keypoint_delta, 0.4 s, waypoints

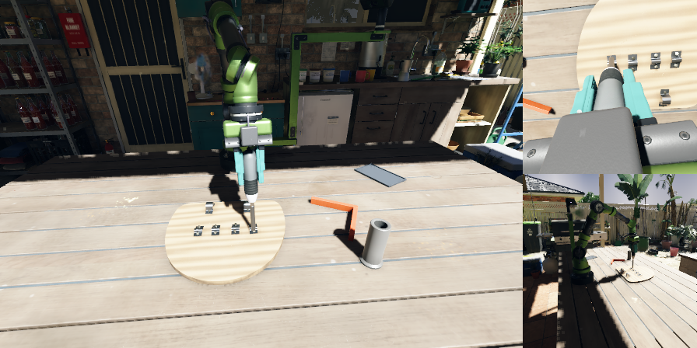R -28 250 460, 3 98 -17, -99 1 -16, 32. Camera 422, -1 47 88, 100 2 0

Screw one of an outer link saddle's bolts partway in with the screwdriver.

R500501500468500496531500506
